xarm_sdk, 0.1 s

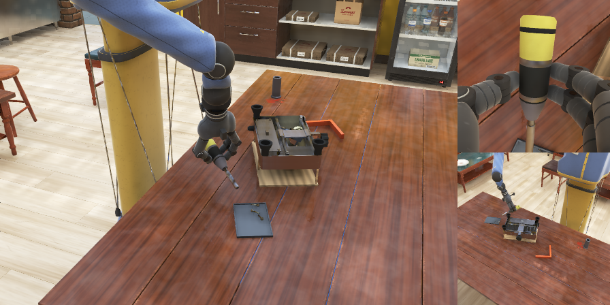R 439 -483 104, -15 36 -92, 67 72 17, 31, tips 0 -27 177, 15 27 178, -15 27 178. Base. Camera 874 -1565 757, -30 82 -48, 94 35 1
arm.set_servo_cartesian([438.6, -483.2, 104.3, 169.6, -20.2, 140.5])
arm.set_gripper_position(172)
arm.move_thumb(0.0, -26.6, 176.7)
arm.move_index(15.2, 26.7, 177.7)
arm.move_middle(-15.2, 26.6, 178.0)
base.move(0.0, 0.0, 0.0)

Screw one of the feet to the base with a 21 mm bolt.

arm.set_servo_cartesian([446.6, -505.3, 108.2, 164.4, -22.5, 149.1])
arm.set_gripper_position(91)
arm.move_thumb(0.0, -5.6, 168.9)
arm.move_index(15.2, 9.1, 171.9)
arm.move_middle(-15.2, 7.7, 171.8)
base.move(0.0, -0.3, 0.0)
